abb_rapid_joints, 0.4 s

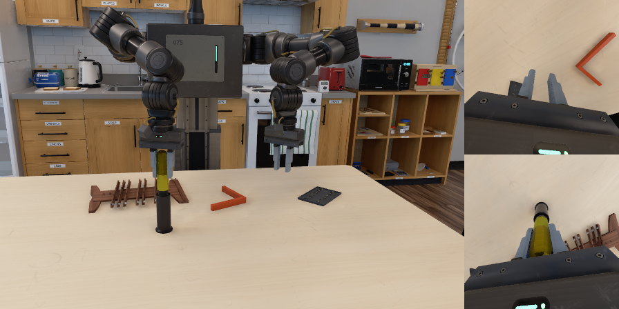R joints 100 -1 -126 64 -61 24 -12, 619 -77 168, 0 0 -100, -16 -99 0, 29. L joints 96 36 -112 104 -71 0 -59, 508 272 151, 0 0 -100, -58 -81 0, 26. Torso joints 765. Base. Camera 1627 40 503, -96 7 -27, 6 100 2
T_ROB_R: MoveAbsJ [100.1,-1.4,-126.3,64.0,-60.7,24.5,-12.2], vmax, fine, tool0;
T_ROB_R: g_MoveTo 28.9;
T_ROB_L: MoveAbsJ [95.9,36.3,-111.9,103.9,-71.0,0.2,-58.8], vmax, fine, tool0;
T_ROB_L: g_MoveTo 25.8;
Set_torso [765.2];
Set_base [0.0,0.0,0.0];

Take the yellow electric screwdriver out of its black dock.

T_ROB_R: MoveAbsJ [101.9,-0.9,-125.6,64.8,-61.7,25.7,-12.3], vmax, fine, tool0;
T_ROB_R: g_MoveTo 0.0;
T_ROB_L: MoveAbsJ [95.9,36.4,-111.9,104.2,-71.0,0.2,-58.7], vmax, fine, tool0;
